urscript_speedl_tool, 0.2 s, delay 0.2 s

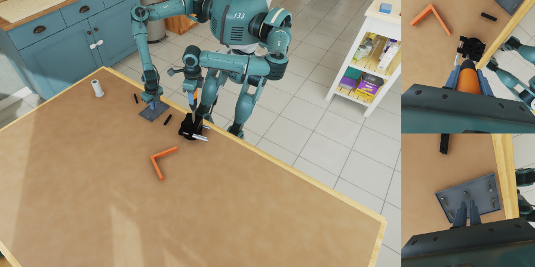R -251 984 999, -7 99 7, 67 0 74, 8. L -31 761 822, 0 100 0, 30 0 95, 35. Base. Camera 1019, 0 77 64, 100 0 0

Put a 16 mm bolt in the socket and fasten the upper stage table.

speedl(in_tool([0.000, -0.002, -0.001, 0.00, 0.00, 0.00]), a=5) # right
rq_move(234) # right
speedl(in_tool([0.000, 0.000, 0.000, 0.00, 0.00, 0.00]), a=5) # left
rq_move(195) # left
set_base([0.000, 0.000, 0.00])
